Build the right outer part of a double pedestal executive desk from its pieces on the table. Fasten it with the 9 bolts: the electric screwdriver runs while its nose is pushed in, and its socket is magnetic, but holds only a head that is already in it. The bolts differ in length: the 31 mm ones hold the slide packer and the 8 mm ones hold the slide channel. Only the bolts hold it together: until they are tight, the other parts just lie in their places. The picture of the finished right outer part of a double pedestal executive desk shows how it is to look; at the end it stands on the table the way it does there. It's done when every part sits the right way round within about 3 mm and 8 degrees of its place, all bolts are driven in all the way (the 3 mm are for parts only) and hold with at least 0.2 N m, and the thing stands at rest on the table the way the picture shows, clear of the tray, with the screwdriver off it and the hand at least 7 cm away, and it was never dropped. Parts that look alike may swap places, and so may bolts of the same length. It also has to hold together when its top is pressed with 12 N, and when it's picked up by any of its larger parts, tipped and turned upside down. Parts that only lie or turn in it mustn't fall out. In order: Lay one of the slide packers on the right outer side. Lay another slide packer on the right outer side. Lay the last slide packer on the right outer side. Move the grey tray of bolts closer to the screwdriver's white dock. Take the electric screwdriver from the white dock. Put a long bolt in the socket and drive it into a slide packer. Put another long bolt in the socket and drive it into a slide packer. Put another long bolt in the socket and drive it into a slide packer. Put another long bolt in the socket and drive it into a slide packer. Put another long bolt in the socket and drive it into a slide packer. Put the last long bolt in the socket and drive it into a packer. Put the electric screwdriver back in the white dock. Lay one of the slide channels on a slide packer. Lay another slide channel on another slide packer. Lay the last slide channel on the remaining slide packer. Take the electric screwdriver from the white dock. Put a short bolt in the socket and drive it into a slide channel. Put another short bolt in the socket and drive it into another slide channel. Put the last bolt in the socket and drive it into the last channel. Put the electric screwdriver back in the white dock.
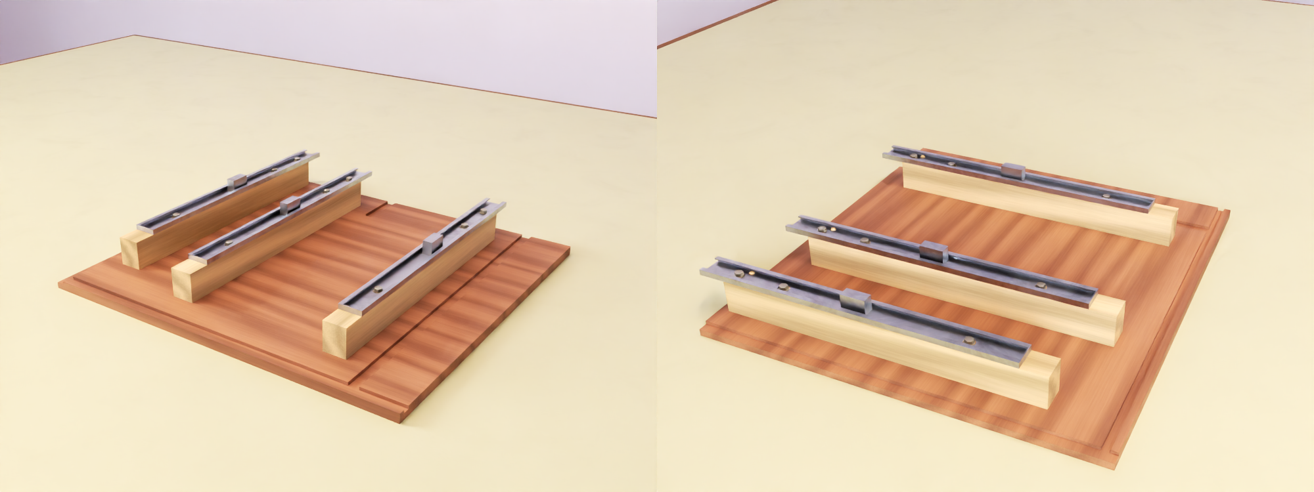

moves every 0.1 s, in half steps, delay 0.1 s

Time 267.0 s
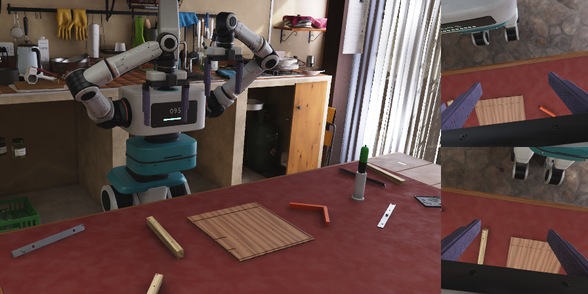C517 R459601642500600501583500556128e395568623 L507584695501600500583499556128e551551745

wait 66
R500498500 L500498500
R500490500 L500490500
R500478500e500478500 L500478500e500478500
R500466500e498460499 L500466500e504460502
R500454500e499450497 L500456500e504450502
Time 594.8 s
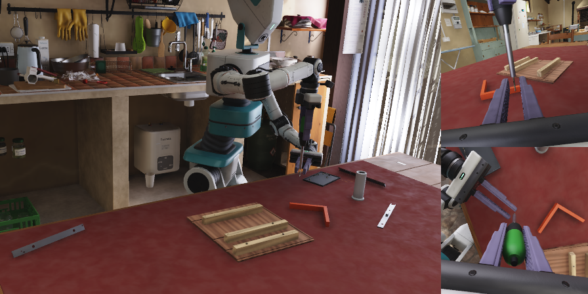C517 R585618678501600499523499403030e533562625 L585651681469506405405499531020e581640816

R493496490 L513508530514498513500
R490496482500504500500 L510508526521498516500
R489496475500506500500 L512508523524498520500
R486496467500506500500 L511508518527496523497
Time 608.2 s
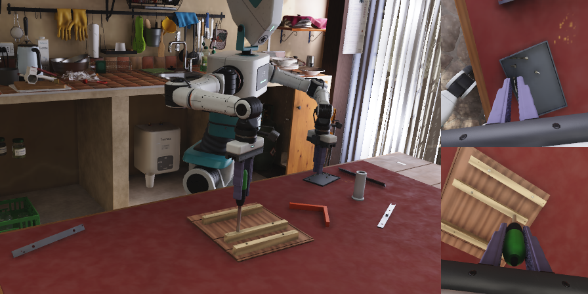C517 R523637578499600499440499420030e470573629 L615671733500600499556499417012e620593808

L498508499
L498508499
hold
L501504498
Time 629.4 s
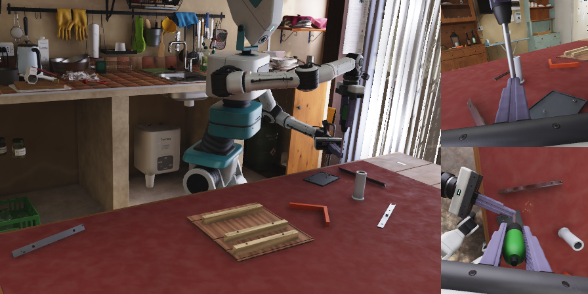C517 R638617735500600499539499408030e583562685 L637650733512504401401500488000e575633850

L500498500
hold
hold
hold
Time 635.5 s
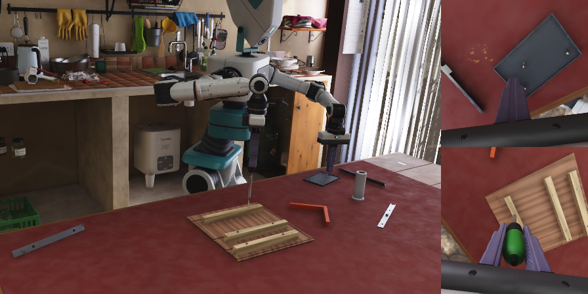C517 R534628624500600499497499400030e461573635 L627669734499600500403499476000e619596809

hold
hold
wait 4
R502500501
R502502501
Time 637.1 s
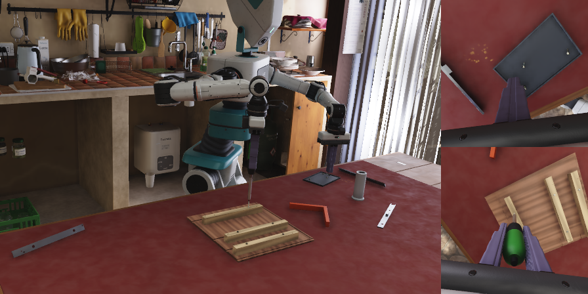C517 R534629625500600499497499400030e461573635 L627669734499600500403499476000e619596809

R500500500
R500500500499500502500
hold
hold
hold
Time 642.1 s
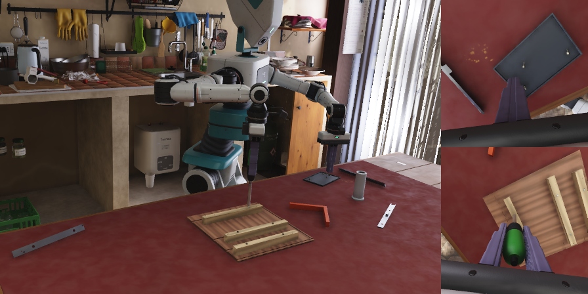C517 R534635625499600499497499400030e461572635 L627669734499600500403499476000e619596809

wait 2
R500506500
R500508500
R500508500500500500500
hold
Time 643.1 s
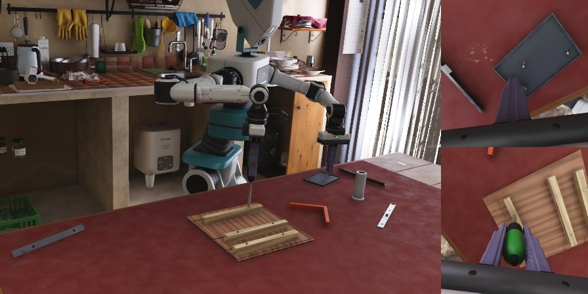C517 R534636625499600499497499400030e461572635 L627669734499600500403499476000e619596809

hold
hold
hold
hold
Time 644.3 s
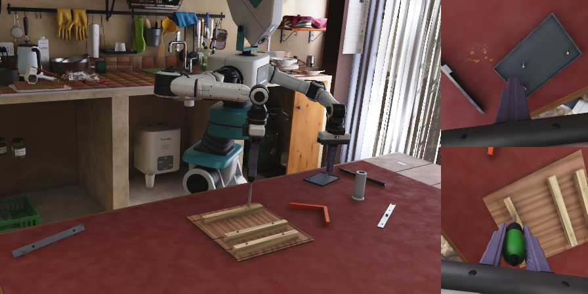C517 R534637625499600499497499400030e461566635 L627669734499600500403499476000e619595809

hold
hold
hold
R500508500
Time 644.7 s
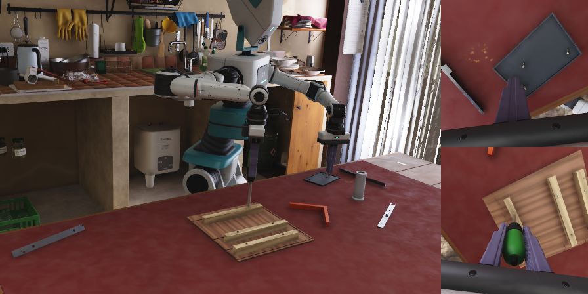C517 R534637625499600499497499400030e461566635 L627669734499600500403499476000e619595809

hold
hold
R499508497
L500502500
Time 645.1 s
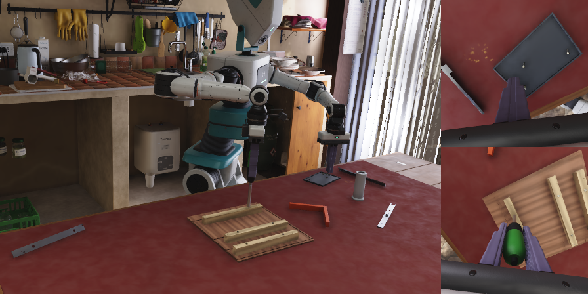C517 R534637625499600499497499400030e461566635 L627669734499600500403499476000e619595809

L500504500
L500508500
R500508500 L500510500
L500510500
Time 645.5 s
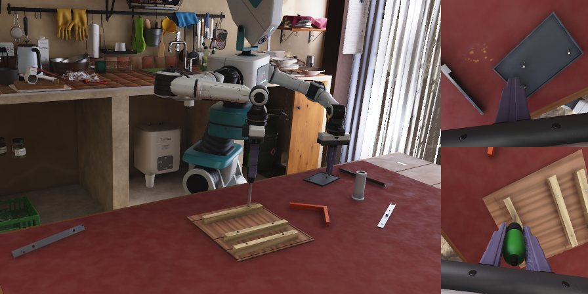C517 R534637625499600499497499400030e461566635 L627671735499600500403499476000e619596809

L500508500
R498508499 L501506498
L502504496
L501504494
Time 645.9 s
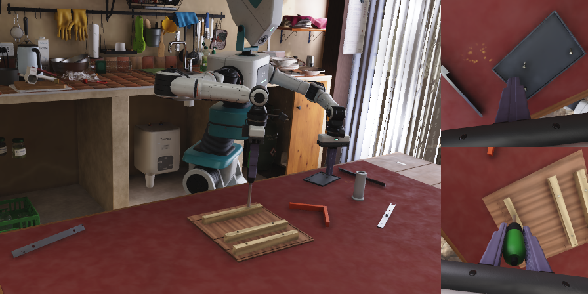C517 R534637625499600499497499400030e461566635 L627672735499600500403499476000e619597809

R500510500 L501504492
L502504490
L503504488
L503504488
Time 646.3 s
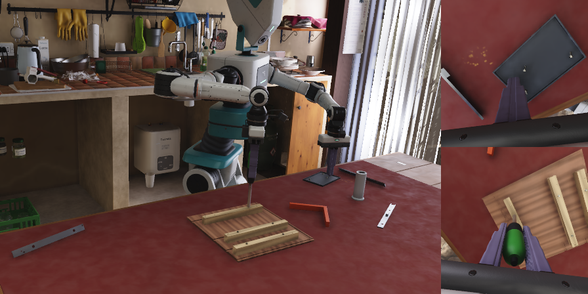C517 R534637625499600499497499400030e461566635 L628672733499600500403499476000e619597807

L503504488
L503502488
L502502490
L503498493
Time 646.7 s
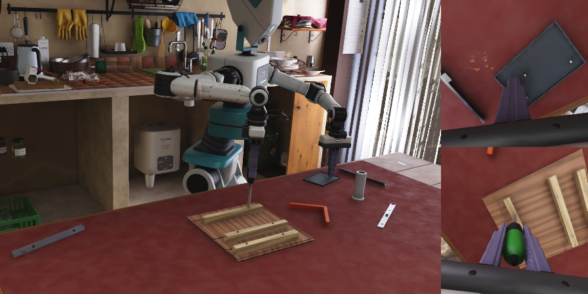C517 R534638625499600499497499400030e461566635 L628672730499600500403499476000e618597804

L502492496
R498508499 L499484497500498500530
L499480497
L501482498
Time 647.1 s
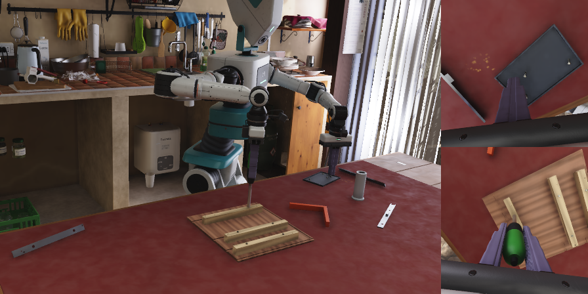C517 R534638625499600499497499400030e461566635 L628669730499600500403499475011e619595804

R500508500
R500510500 L502498501
hold
hold
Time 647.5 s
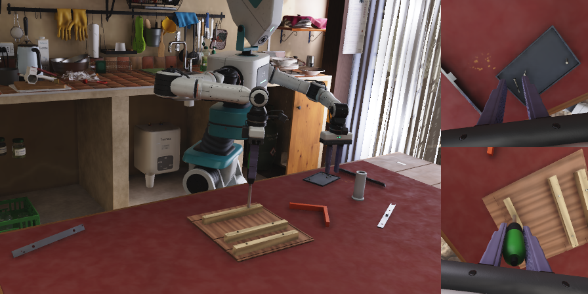C517 R534638625499600499497498400030e461566635 L628668730499600500403499475030e619595804

R498508499500500500500
hold
hold
hold
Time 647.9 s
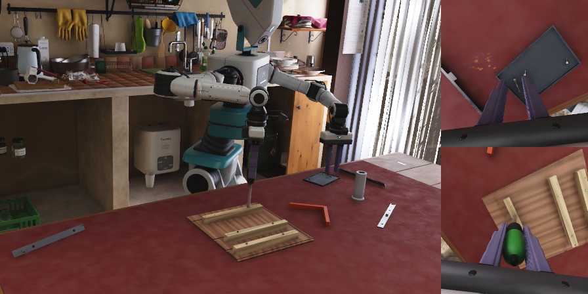C517 R534638625499600498497498400030e461566636 L628668730499600500403499475030e619595804

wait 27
L497500497500504500500
L494500493500512500500
L492502490500518500482
L491504487500524500500
L487504485500528500500
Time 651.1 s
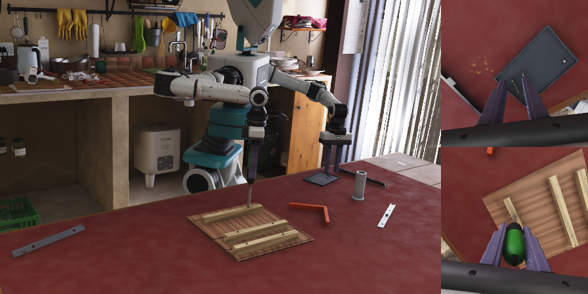C517 R534638625499600498497498400030e461566636 L627668729499600500401499485030e619595802

L485504484500530500500
L487504485500528500500
L490504489500522500500
L493504492500516500500
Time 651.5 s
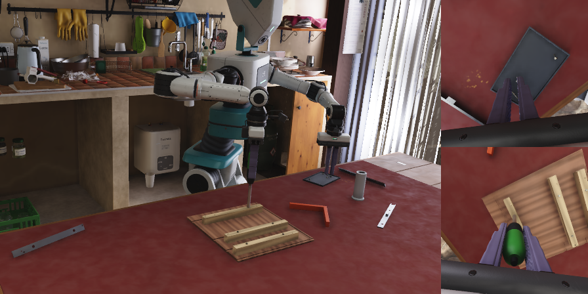C517 R534638625499600498497498400030e461566636 L624669725500600500400499507012e618595800

L496504494500510500500
L497504497
hold
hold
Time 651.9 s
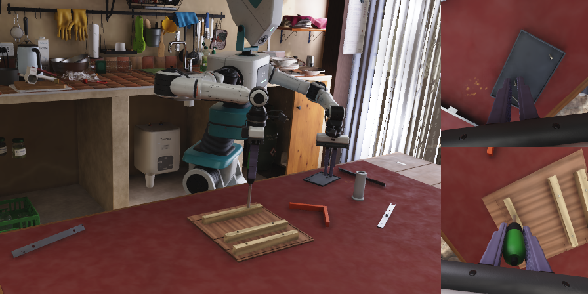C517 R534638625499600498497498400030e461566636 L623670725500600501401499513012e618595799

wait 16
L501502498
L501506498
L500510500
L498510499
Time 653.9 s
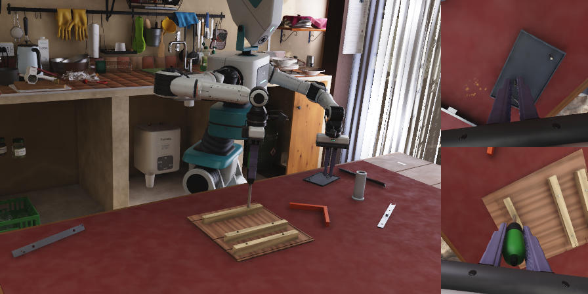C517 R534638625499600498497498400030e461566636 L623671725500600500401499513012e618595799

L500510500
L501508498
L500508500
hold
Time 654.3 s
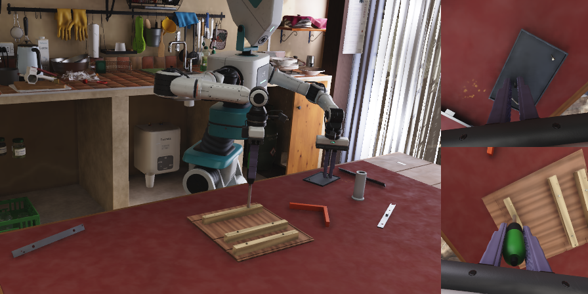C517 R534638625499600498497498400030e461566636 L623672725500600500401500513012e618596799

L500504500
L500502500500500500497
L498502499500500500509
hold
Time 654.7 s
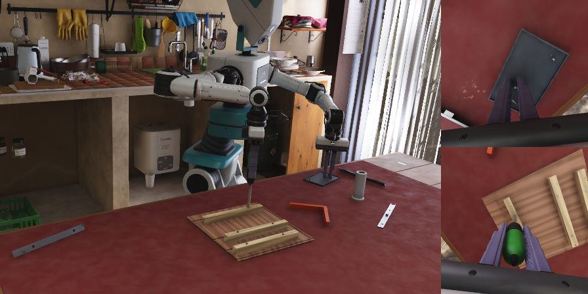C517 R534638625499600498497498400030e461566636 L623673725500600500401500513012e618596799

L501500498500500500497
L501500498500500500497
hold
hold
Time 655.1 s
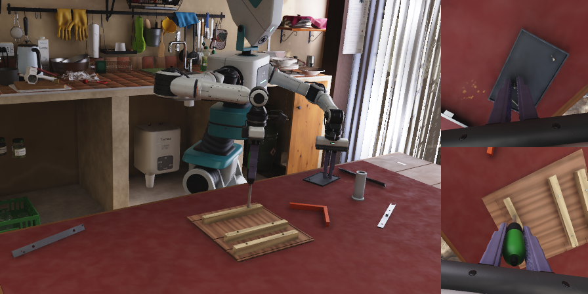C517 R534638625499600498497498400030e461566636 L623673725500600500401500513007e618596799

L500500500500500500497
hold
hold
L500500500500500500509
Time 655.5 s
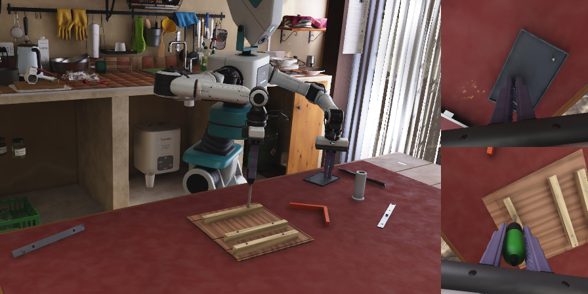C517 R534638625499600498497498400030e461566636 L623673725500600500401500513007e618596799

hold
hold
hold
hold
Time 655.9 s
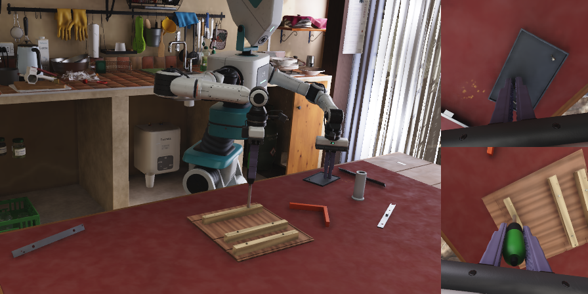C517 R534638625499600498497498400030e461566636 L623673725500600500401500513007e618596799

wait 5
L501500498
L501498498
L496498498
L493500497
L491502496
L489502495
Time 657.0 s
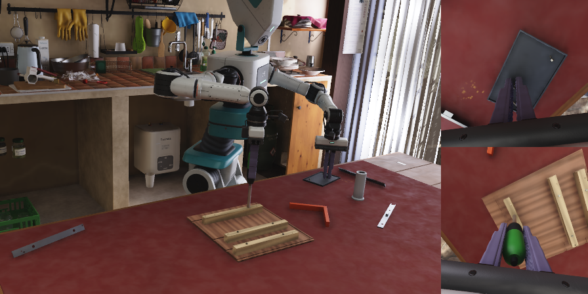C517 R534638625499600498497498400030e461566636 L622673724500600500401500513007e618596799

L491500496
L495500498
hold
L498500499500500500515
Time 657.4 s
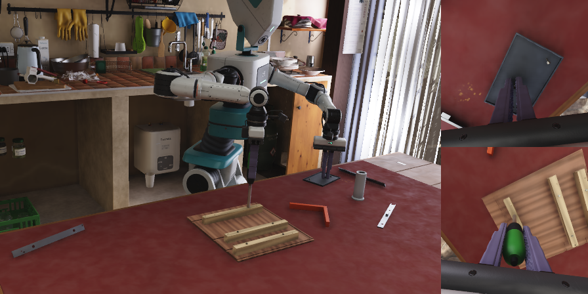C517 R534638625499600498497498400030e461566636 L621673724500600500401500513007e618597798

L499500497500500500505
hold
hold
L500500500502500501497
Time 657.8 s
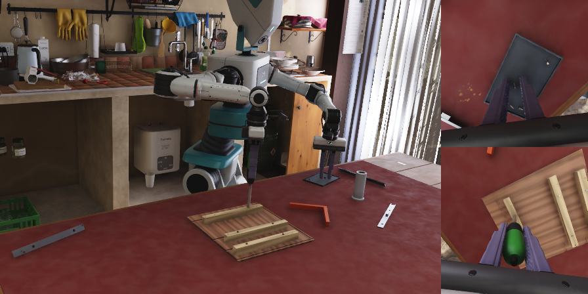C517 R534638625499600498497498400030e461566636 L620673724500600500401500513012e618597798

L500494500
L502490501500500500500
L502490501
L501490498
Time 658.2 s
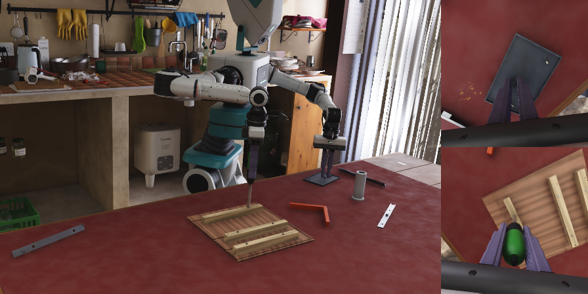C517 R534638625499600498497498400030e461566636 L621671724500600500401500513019e618596798

L501492498500500500497
hold
hold
L501500498500500500497
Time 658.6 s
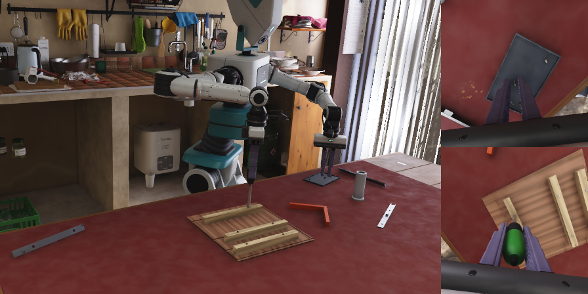C517 R534638625499600498497498400030e461566636 L621670724500600500401500513016e618595798

hold
L500500500500500500497
hold
L501500498500500500497
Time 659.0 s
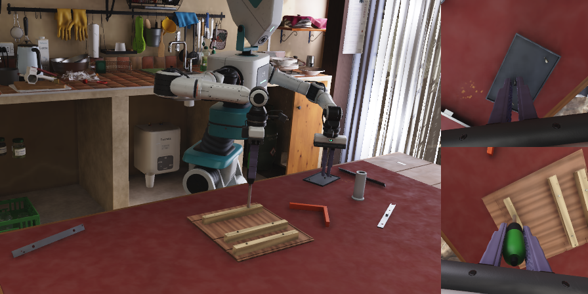C517 R534638625499600498497498400030e461566636 L621670724500600500401500513010e618595798

hold
L498500499500500500505
hold
hold
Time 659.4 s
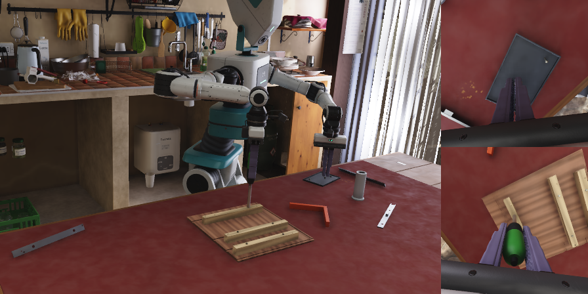C517 R534638625499600498497498400030e461566636 L621670724500600500401500513005e618595798

hold
hold
hold
hold
L501500498
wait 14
L502500501500496500500
L505498504500488500503
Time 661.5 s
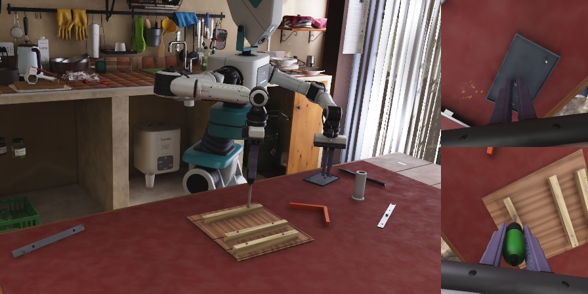C517 R534638625499600498497498400030e461566636 L621670724500600500401500512009e618595799

L509498509500480500500
L512500512502474501500
L512500517502468501500
L514500517500464500500
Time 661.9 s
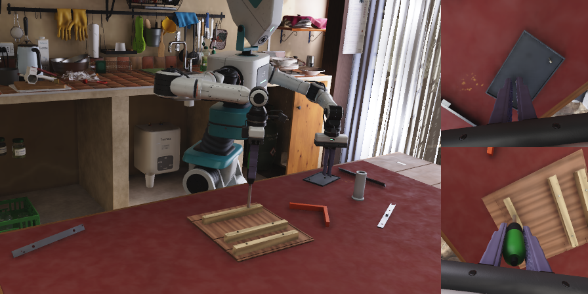C517 R534638625499600498497498400030e461566636 L623670726499600500400499496012e618595801

L514500517501464498500
L514500517502464501500
L513500515502468501500
L512500512500474500500
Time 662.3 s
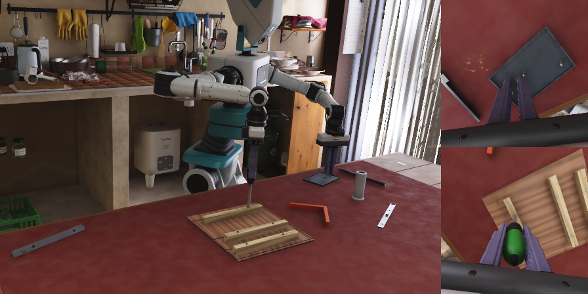C517 R534638625499600498497498400030e461566636 L626669730499600500405499469012e619596804

L507502508500480500500
L504504506500488500500
L503504503500494500500
hold
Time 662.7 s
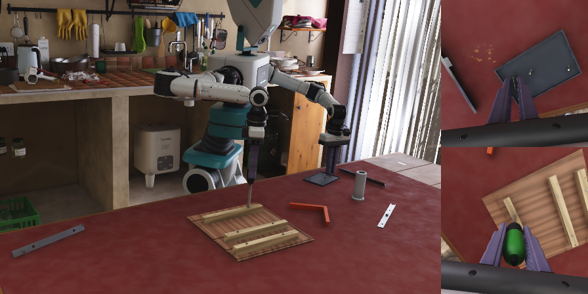C517 R534638625499600498497498400030e461566636 L627670732499600500410499456012e619596806

hold
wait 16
L500502500
L499504497500498500500
L499508497
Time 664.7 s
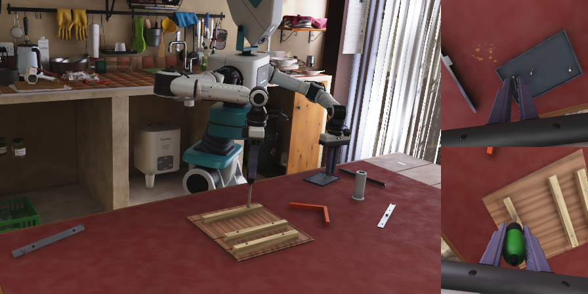C517 R534638625499600498497498400030e461566636 L627670732499600500410499456012e619597806

L501510498500496500500
L500510500
L500508500500498500500
L500508500
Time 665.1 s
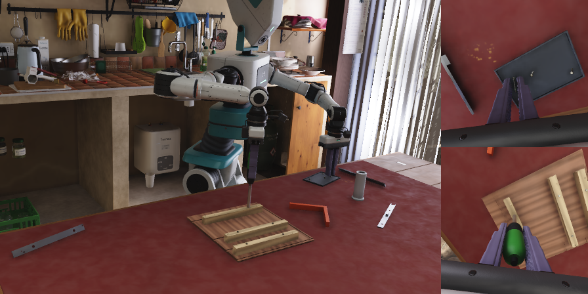C517 R534638625499600498497498400030e461566636 L627672732499600500411499454012e618598806

L500506500
L498504499
L499504497500498500497
hold
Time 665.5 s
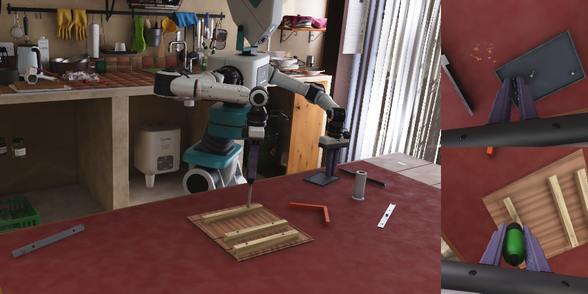C517 R534638625499600498497498400030e461566636 L627673732500600500412500453012e618598806

hold
R501508498 L498504499500500500509
L496504498500502500497
hold
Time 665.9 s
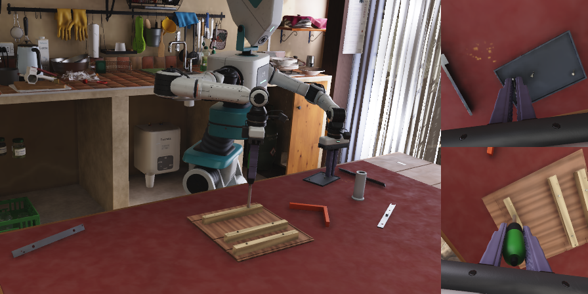C517 R534638625499600499497499400030e461566635 L627673732500600500412500453008e618598806

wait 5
L500502500
hold
R498510499 L500500500
L502498501
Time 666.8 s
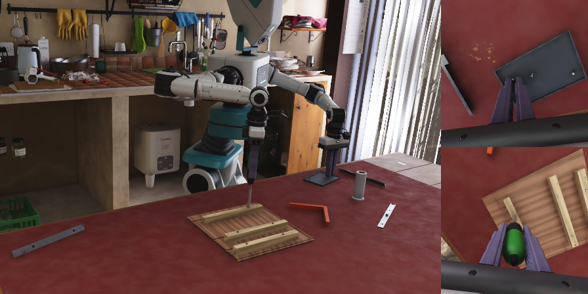C517 R534638625499600499497499400030e461566635 L627673732500600500411500454006e618598806

L499496497
L496498494
L494500493
L496500494
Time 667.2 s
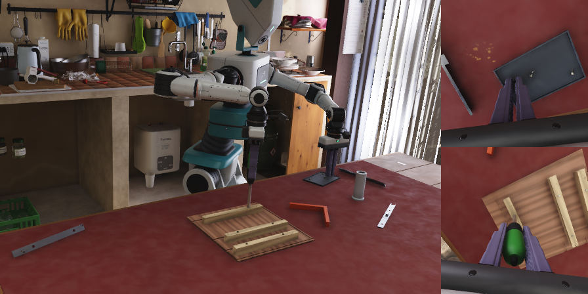C517 R534638625499600499497498400030e461566635 L627673731500600500411500454006e618598805

L495502496
L499502497500500500505
hold
hold
